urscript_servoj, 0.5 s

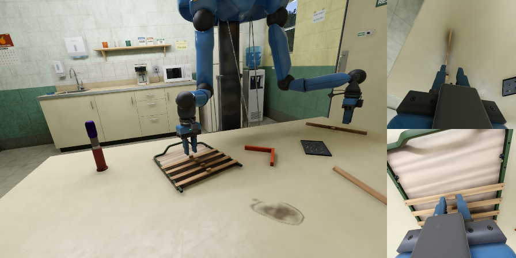R joints 28 6 94 0 -99 133, 427 -400 55, -1 0 -100, -32 95 0, 28. L joints 38 6 95 2 -102 -8, 395 450 65, 2 -3 -100, 48 -88 3, 28. Torso joints 715. Base. Camera 1150 -503 412, -93 16 -33, 20 98 -8
servoj([0.4927, 0.1041, 1.6328, -0.0014, -1.7353, 2.3262]) # right
rq_move(180) # right
servoj([0.6559, 0.1061, 1.6623, 0.0336, -1.7763, -0.1458]) # left
rq_move(179) # left
set_torso([0.715])
set_base([0.000, 0.000, 0.0000])

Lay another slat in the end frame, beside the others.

servoj([0.6786, 0.1262, 1.6263, 0.0027, -1.7560, -0.1494]) # left
set_base([0.000, 0.000, 0.0001])
